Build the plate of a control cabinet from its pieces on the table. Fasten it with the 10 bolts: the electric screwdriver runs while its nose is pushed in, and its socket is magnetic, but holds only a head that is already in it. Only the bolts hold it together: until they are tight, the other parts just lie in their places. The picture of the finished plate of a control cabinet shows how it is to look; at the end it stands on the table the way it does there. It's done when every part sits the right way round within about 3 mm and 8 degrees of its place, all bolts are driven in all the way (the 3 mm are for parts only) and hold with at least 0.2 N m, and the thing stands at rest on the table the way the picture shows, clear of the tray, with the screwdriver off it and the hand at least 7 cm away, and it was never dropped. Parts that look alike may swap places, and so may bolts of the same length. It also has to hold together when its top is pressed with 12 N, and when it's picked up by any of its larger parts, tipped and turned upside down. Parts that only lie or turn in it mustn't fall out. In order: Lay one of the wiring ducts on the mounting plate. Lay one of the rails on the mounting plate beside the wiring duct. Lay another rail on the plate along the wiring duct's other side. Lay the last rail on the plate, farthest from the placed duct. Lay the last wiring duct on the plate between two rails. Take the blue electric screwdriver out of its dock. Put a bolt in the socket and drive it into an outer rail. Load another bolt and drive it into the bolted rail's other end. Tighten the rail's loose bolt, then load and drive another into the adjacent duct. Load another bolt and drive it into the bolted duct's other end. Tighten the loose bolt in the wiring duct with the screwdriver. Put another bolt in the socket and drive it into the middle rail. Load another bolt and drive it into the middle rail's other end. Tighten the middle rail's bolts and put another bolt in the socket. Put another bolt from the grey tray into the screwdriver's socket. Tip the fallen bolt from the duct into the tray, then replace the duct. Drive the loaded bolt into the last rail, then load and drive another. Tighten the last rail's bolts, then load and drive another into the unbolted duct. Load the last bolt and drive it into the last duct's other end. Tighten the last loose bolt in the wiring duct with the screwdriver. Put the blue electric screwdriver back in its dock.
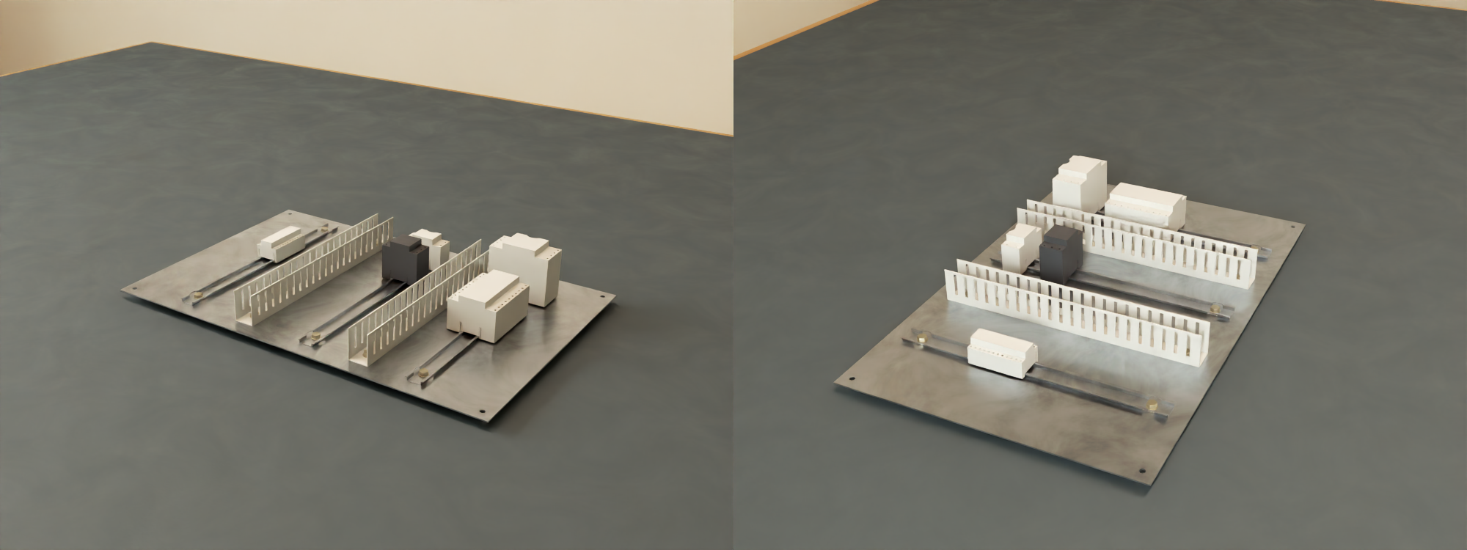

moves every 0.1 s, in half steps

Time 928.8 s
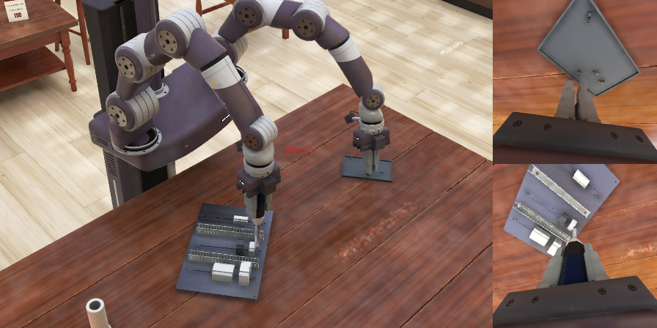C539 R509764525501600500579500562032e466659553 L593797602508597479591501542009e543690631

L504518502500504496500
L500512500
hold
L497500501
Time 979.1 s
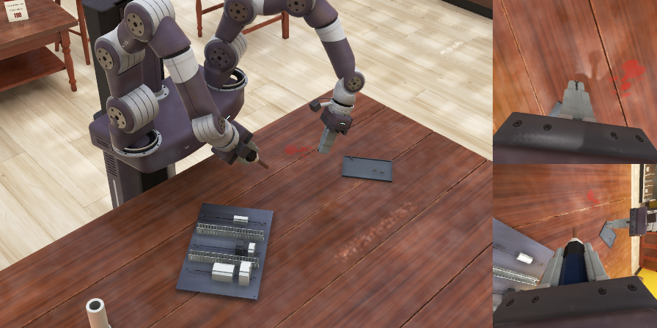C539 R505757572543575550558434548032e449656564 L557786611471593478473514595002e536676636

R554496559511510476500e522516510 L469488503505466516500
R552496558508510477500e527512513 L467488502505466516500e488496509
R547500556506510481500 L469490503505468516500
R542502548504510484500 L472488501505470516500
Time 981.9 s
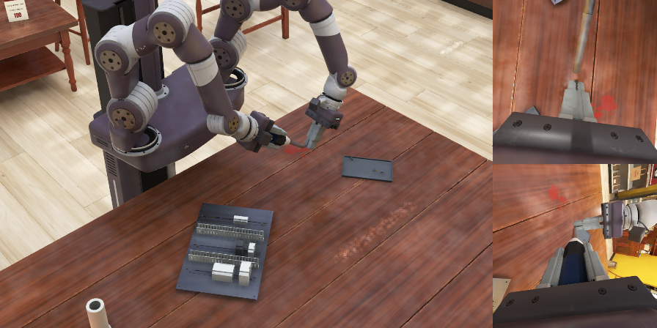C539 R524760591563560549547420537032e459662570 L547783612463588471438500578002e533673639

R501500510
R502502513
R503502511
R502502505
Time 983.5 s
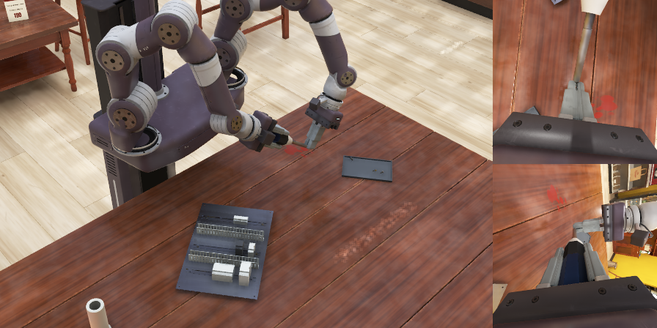C539 R526761594563560549547420537032e461664571 L547783612463588471438500578002e533673639

R502502505
R502502508
R502504508
R503504506 L495494497
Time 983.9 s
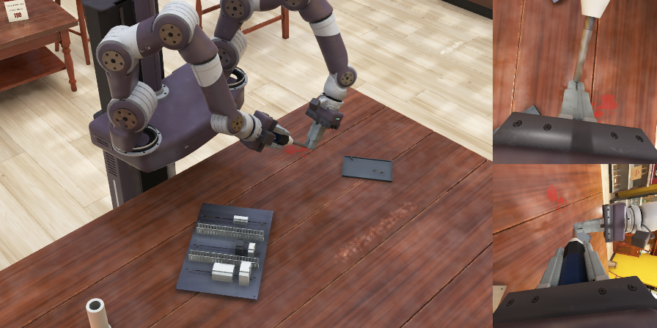C539 R526762595563560549547420537032e461664571 L548783612464589471438500578002e533673639

hold
R501502503
hold
R499498502
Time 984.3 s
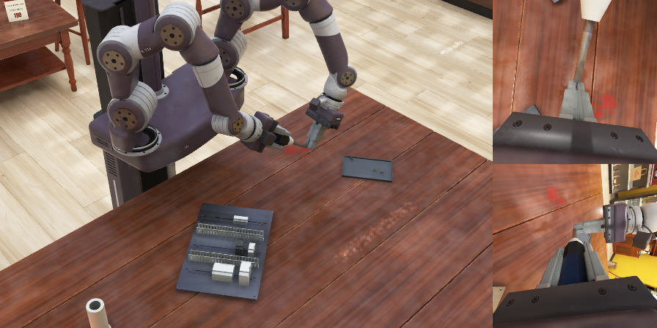C539 R527762595563560549547420537032e462665571 L548783612464589472438500578002e533673639

R496494500
R496494500
R496496500
L496500498
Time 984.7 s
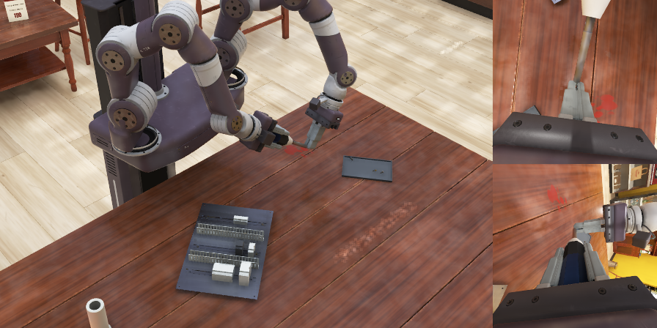C539 R526762594563560549548420537032e461664571 L547782612464589471438500578002e533673639

hold
hold
L496496500
hold
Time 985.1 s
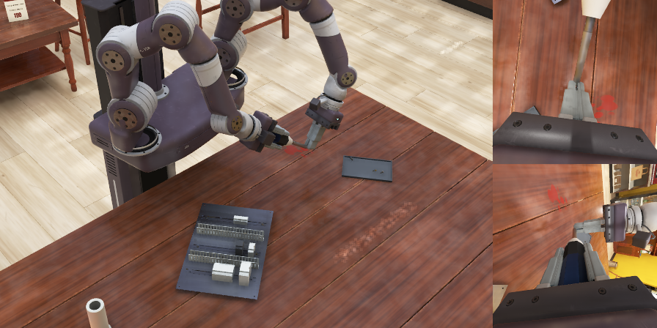C539 R526762594563561549548420537032e461664571 L547783612463588471438500578002e533673639

R497496501
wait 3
R497496501
R496494500
hold
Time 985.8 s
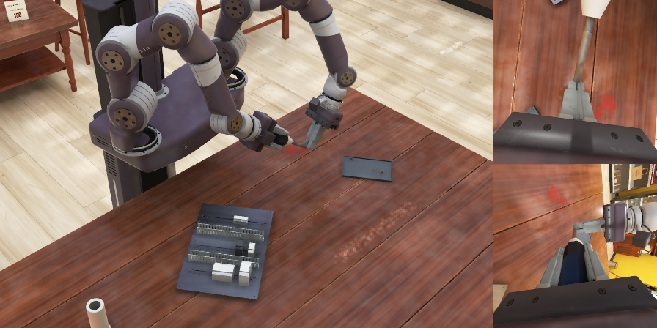C539 R526762594563561549548420537032e461664571 L547782612463588471438500578002e533673639

R496494498
hold
hold
hold
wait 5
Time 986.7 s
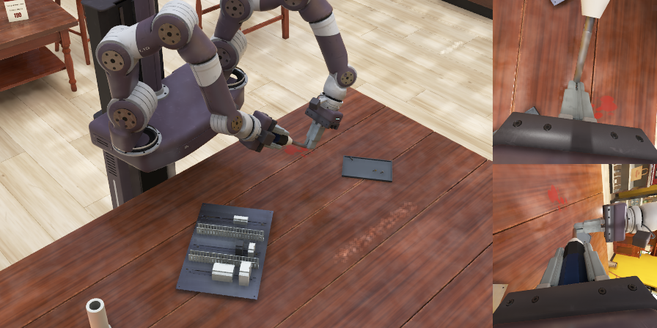C539 R526761594563561549548420537032e461664571 L547782611463588471438500578002e533673639

L499500502500500500514
L499500502500500500511
hold
hold
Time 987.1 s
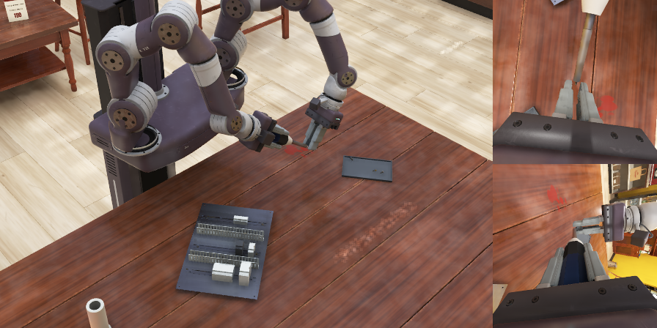C539 R526761594563560549547420537032e461664571 L547783612463588471438500578013e534673639

R494496499 L500500500
R489492494 L501502503
R486486483500498500500 L504504505499502497500
R481484469502496501500 L510506508497506496500
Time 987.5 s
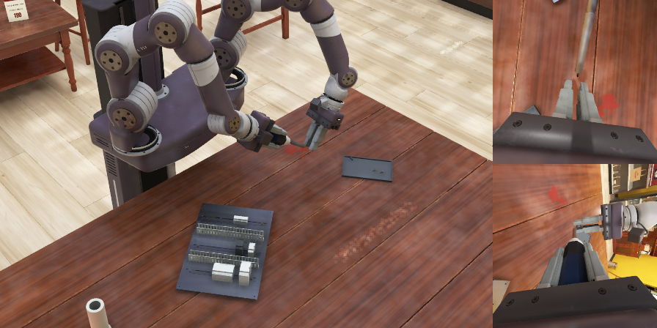C539 R524760591562560550547420538032e459663570 L548784612463588471439501579013e534674639

R478484449502492505500 L512508507495514493500
R477484426501486510500 L514506503493524492500
R477490410499482515500 L515504501491530488500
R476496398496482520500 L516502500489534487500
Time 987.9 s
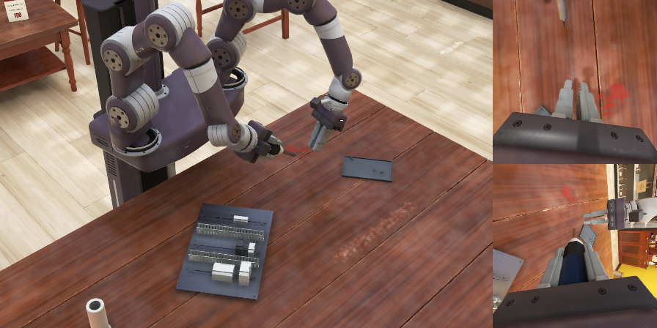C539 R519757575551565556550424542032e459660561 L552785613464589472454509588013e536675639

R477500396488484526500 L513502501490534485500
R478498394482488529500 L513504501492534486500
R502498526504504493500 L495496502503492504500
R512498570
